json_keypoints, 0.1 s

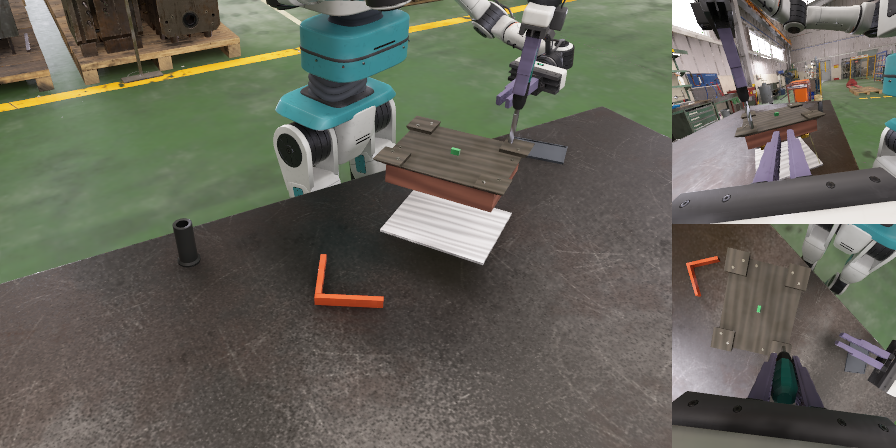R 541 -57 323, -6 -2 -100, -32 95 0, 27. L 449 70 220, -1 -99 -14, -100 1 0, 13. Base. Camera 1045 -1125 802, -56 58 -59, 72 69 0
{"right": {"points": [548.0, -54.7, 443.1, 548.8, -79.3, 323.3, 533.6, -35.0, 323.3]}, "left": {"points": [449.2, 188.8, 236.0, 432.2, 70.0, 219.6, 464.9, 69.9, 219.6]}, "base": [0.0, 0.0, 0.000]}

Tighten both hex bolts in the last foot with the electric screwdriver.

{"right": {"points": [548.0, -54.6, 443.5, 543.0, -66.8, 323.8, 536.5, -47.9, 323.9]}, "left": {"points": [449.0, 188.8, 236.2, 432.0, 70.0, 219.9, 464.6, 69.8, 219.8]}, "base": [0.0, -0.1, 0.000]}
